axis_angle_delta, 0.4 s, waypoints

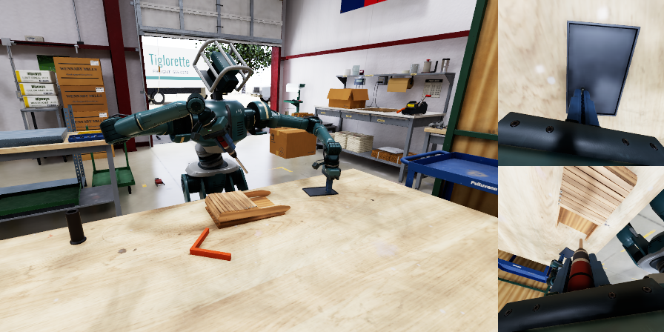R 358 -100 274, -1 58 -81, -82 -47 -33, 30. L 408 408 15, 0 0 -100, -90 43 0, 3. Base. Camera 1267 -503 512, -84 46 -30, 48 88 1

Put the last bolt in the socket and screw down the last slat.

right position: 0.0 0.0 0.1; rotation: 0.98 -0.17 -0.04 0.1; gripper: 0.0
left position: 0.0 0.0 0.6; gripper: 0.0
base: 0.0 0.0 0.0
